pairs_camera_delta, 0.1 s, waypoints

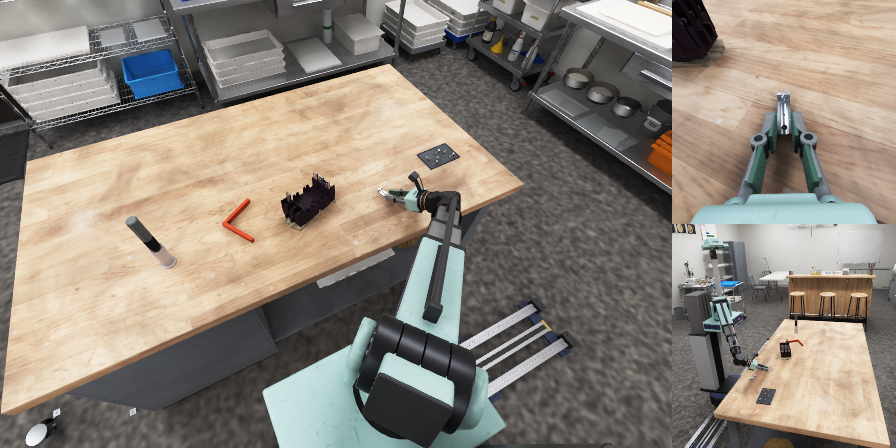R 202 -106 1153, -67 -20 72, 65 -62 44, 17. Base. Camera 899, 0 -58 -82

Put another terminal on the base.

position x=-1 y=-1 z=-2 rotation rx=-0.7 ry=+0.4 rz=-0.3 grip=-17 | base forward=+0 left=+1 turn_left=+0.0
